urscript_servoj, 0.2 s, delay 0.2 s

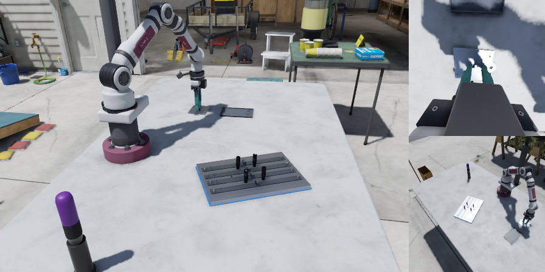R joints -67 50 91 -12 46 58, 179 413 782, 0 0 -100, -6 -100 0, 22. Camera 501 -946 1355, -19 87 -46, 98 20 -3
servoj([-1.1625, 0.8655, 1.5860, -0.2152, 0.7985, 1.0201])
rq_move(185)

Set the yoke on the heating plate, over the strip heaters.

servoj([-1.1636, 0.8677, 1.5884, -0.2137, 0.7929, 1.0226])
rq_move(255)
